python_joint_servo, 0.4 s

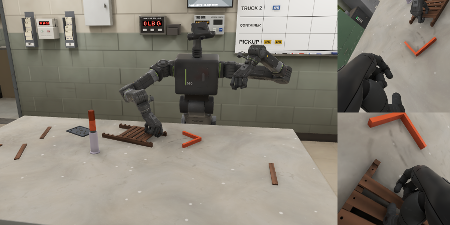R joints 73 35 -56 76 80 -81 -40, 586 -193 14, -4 -20 -98, 30 93 -21, 12, tips 18 28 105, 18 66 108, 6 45 64, -10 43 57, -21 42 51. L joints 97 65 -57 110 99 -83 2, 469 251 253, 0 0 -100, -70 71 0, 18, tips 17 -24 106, 17 -70 107, 6 -44 74, -10 -40 66, -21 -39 59. Torso joints 181. Base. Camera 1991 134 618, -94 -16 -31, -16 99 -1
right.servo_j([1.280, 0.613, -0.980, 1.323, 1.390, -1.412, -0.706])
right.gripper.move(0.012)
right.move_thumb(0.018, 0.028, 0.105)
right.move_index(0.018, 0.066, 0.108)
right.move_middle(0.006, 0.045, 0.064)
right.move_ring(-0.010, 0.043, 0.057)
right.move_little(-0.021, 0.042, 0.051)
left.servo_j([1.696, 1.133, -0.988, 1.913, 1.729, -1.442, 0.027])
left.gripper.move(0.018)
left.move_thumb(0.017, -0.024, 0.106)
left.move_index(0.017, -0.070, 0.107)
left.move_middle(0.006, -0.044, 0.074)
left.move_ring(-0.010, -0.040, 0.066)
left.move_little(-0.021, -0.039, 0.059)
torso.move(0.181)
base.move(0.000, 0.000, 0.000)

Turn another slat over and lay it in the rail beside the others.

right.servo_j([1.306, 0.616, -0.970, 1.336, 1.400, -1.444, -0.687])
right.gripper.move(0.019)
right.move_thumb(0.018, 0.023, 0.107)
right.move_index(0.017, 0.068, 0.108)
right.move_middle(0.006, 0.044, 0.070)
right.move_ring(-0.010, 0.040, 0.064)
right.move_little(-0.021, 0.039, 0.057)
left.servo_j([1.697, 1.133, -0.988, 1.914, 1.730, -1.442, 0.027])
left.move_middle(0.006, -0.043, 0.074)
left.move_little(-0.022, -0.040, 0.059)
